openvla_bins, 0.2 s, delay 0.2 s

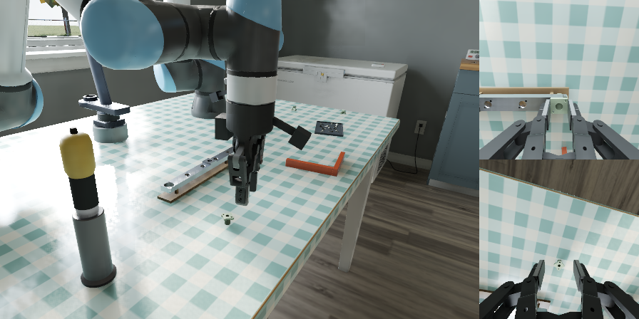R 13 45 554, -3 92 39, -31 37 -88, 45. L 1 -62 882, -5 91 40, 51 -32 80, 25. Camera 342, 3 -92 -39

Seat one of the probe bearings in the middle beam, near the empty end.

128 128 128 128 128 128 134 128 128 128 128 128 128 121
